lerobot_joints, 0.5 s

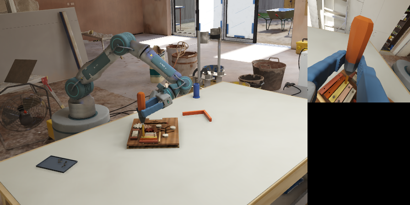R joints -22 45 81 -50 106 -40, 557 14 162, -28 -90 -33, -95 30 0, 33. Torso joints 16. Base. Camera 1688 -878 713, -71 62 -34, 67 74 -5
{"j1.pos": -21.8, "j2.pos": 45.4, "j3.pos": 81.4, "j4.pos": -49.9, "j5.pos": 106.3, "j6.pos": -40.4, "grip.pos": 37, "t1.pos": 15.8, "forward.pos": 0.0, "left.pos": 0.0, "turn_left.pos": 0.0}

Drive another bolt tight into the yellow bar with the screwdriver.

{"j1.pos": -21.7, "j2.pos": 45.6, "j3.pos": 81.6, "j4.pos": -49.8, "j5.pos": 105.9, "j6.pos": -40.1, "grip.pos": 22, "t1.pos": 15.7, "forward.pos": 0.0, "left.pos": 0.0, "turn_left.pos": 0.0}
